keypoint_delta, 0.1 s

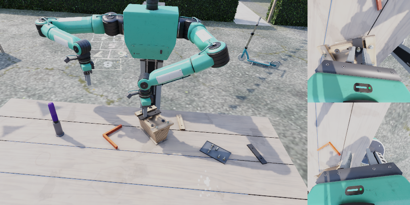R -362 646 1079, 1 100 0, -44 0 90, 46. L -23 757 933, 0 100 0, -22 0 98, 22. Base. Camera 1659, 2 59 81, 100 -4 0

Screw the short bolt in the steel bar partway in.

L500501500499500505501500496
